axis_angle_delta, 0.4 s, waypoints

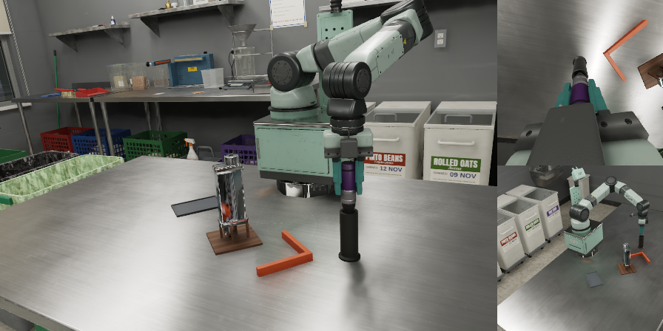R 380 260 166, 0 0 -100, 36 -93 0, 32. Camera 1164 505 480, -81 -50 -29, -50 86 -9

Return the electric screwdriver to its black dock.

position: 0.0 0.1 -0.4; gripper: 2.2
